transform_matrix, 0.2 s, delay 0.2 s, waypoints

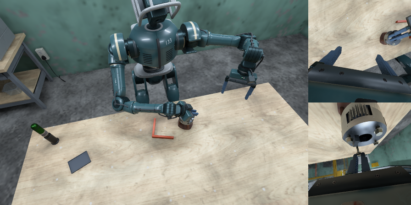R 429 142 133, -12 77 -62, -99 -15 0, 10. L 444 327 267, 22 -15 -96, -57 -82 0, 104. Base. Camera 872 -152 907, -59 8 -80, 21 98 -5
right matrix: 0.095 -0.989 -0.118 0.429 -0.614 -0.151 0.774 0.142 -0.783 -0.001 -0.622 0.133; gripper: 0.010
left matrix: 0.790 -0.574 0.218 0.444 -0.554 -0.819 -0.147 0.327 0.263 -0.004 -0.965 0.267; gripper: 0.104
base: 0.000 0.000 0.000

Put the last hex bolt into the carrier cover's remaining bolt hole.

right matrix: 0.080 -0.988 -0.129 0.429 -0.558 -0.151 0.816 0.140 -0.826 0.007 -0.564 0.132; gripper: 0.000
left matrix: 0.790 -0.574 0.218 0.445 -0.554 -0.819 -0.147 0.327 0.263 -0.004 -0.965 0.267
